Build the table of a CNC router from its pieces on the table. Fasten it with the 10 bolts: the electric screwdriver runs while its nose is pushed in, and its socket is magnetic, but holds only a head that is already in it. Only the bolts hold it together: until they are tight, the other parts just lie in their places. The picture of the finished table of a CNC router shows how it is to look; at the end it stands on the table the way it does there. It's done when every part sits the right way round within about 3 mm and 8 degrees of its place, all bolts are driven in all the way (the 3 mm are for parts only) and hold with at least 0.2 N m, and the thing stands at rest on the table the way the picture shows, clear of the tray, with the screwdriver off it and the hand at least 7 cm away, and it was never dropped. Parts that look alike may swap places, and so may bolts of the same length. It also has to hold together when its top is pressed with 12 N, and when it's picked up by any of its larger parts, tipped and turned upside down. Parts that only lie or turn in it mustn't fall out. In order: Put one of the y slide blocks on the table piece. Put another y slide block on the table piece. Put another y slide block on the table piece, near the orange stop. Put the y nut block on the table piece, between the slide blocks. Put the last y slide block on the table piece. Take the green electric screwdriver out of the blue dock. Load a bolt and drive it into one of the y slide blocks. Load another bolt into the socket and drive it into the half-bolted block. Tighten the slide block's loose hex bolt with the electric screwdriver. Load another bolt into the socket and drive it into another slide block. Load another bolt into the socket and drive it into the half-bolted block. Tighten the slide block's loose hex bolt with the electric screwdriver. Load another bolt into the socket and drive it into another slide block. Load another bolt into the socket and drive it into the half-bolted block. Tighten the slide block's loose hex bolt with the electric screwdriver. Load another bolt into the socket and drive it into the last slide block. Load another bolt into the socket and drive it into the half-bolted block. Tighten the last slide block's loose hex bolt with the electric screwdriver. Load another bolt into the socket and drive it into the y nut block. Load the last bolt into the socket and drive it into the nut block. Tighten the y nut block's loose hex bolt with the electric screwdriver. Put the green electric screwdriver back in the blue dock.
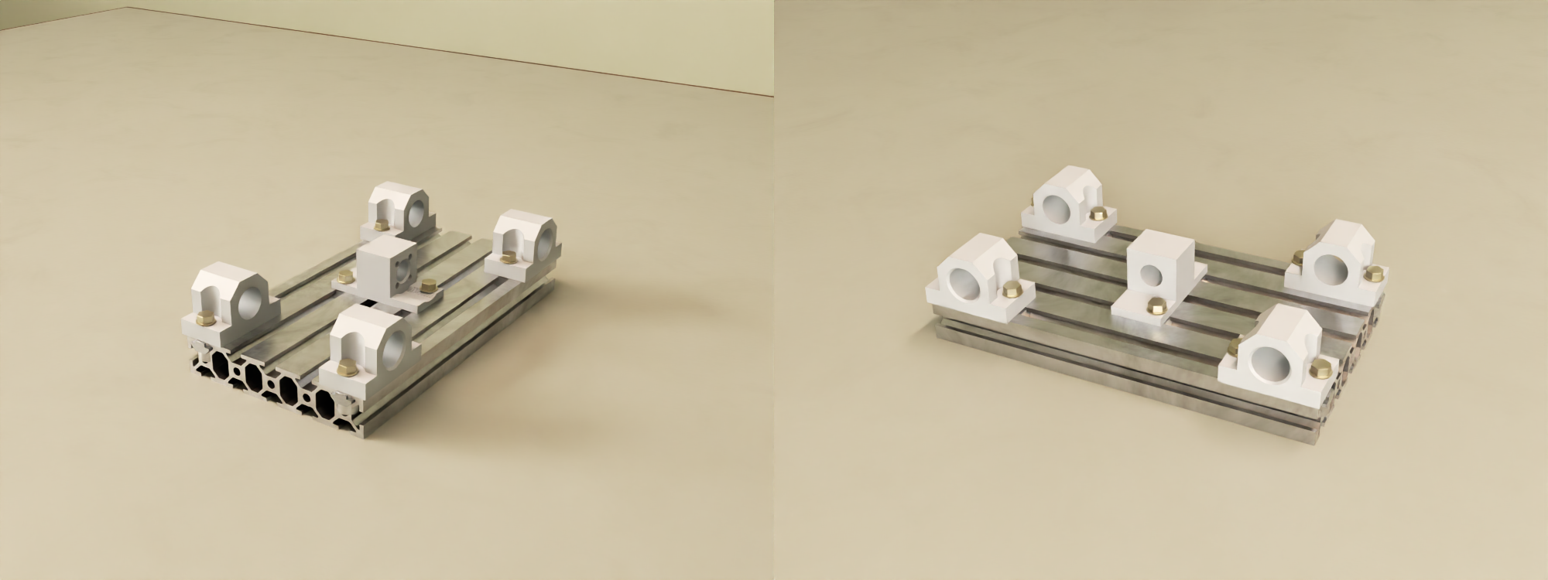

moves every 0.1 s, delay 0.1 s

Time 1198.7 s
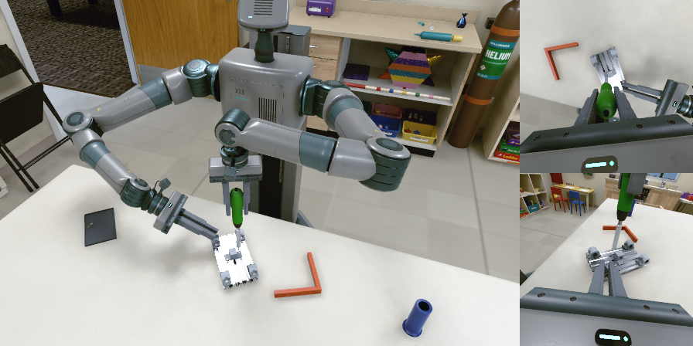C539 R469705436586546480477500403009e355655510 L487672427499600499400499491036e570615409

L501501499
L501503500
L501504501
L501505502
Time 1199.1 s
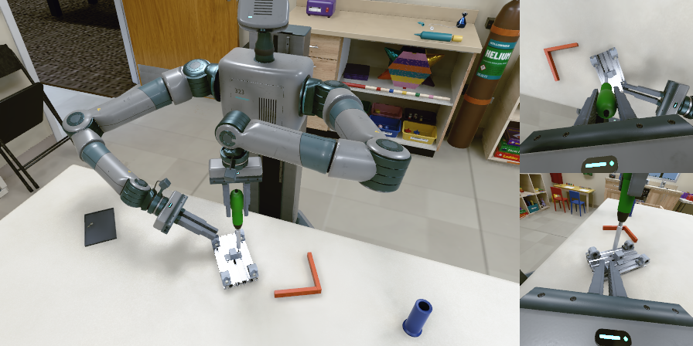C539 R469705436586546480477500403009e355655510 L487673426499600499400499491036e570616409

L501506501
L500505501
hold
hold
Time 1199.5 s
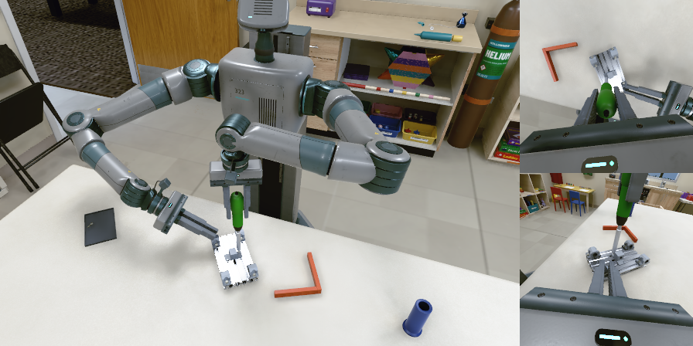C539 R469705436586546480477500403009e355655510 L487675426499600499400499491036e570617409

hold
hold
L501498501
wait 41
L501500501
L501501501
